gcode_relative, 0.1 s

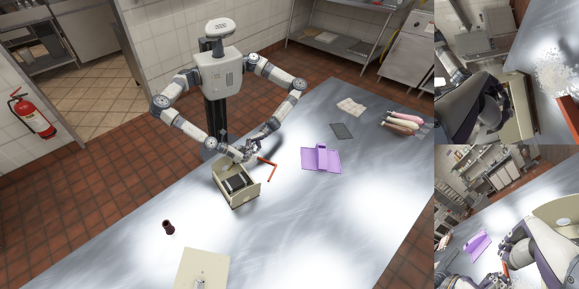R 637 -48 200, -12 93 -36, 99 8 -12, 0, tips 17 32 122, 22 43 123, 5 41 122, -10 39 74, -21 37 73. L 583 -15 96, 73 -45 -51, 49 87 -6, 0, tips 17 -39 106, 19 -52 108, 7 -43 71, -10 -41 62, -22 -39 57. Base. Camera 1259 -408 1075, -64 18 -75, 34 94 -7

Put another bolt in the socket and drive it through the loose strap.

T1 G91 G1 X0.3 Y1.0 Z1.4 A0.4 B0.0 C0.0 S0.0
